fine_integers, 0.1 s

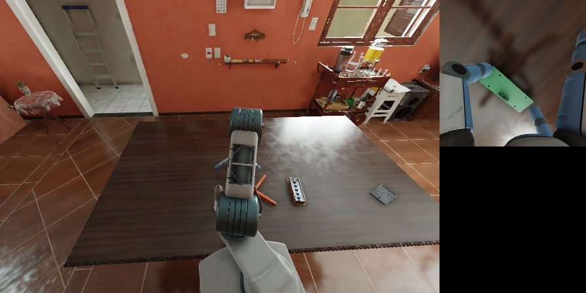R 599 -69 33, 1 0 -100, 98 -19 1, 98, tips 0 -59 157, 124 0 139, 0 58 158, -123 0 139. Base. Head -11 44. Camera 21 148 810, 70 -13 -70, -19 -98 0
59905,-6895,3313,24208,19896,168,9784,0,-5862,15743,12358,0,13856,0,5822,15761,-12266,0,13890,0,0,0,-1870,7714

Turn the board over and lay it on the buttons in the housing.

59891,-6887,3948,24209,19897,161,9834,0,-5816,15740,12338,0,13898,0,5829,15763,-12345,0,13856,0,-1,0,-1870,7714
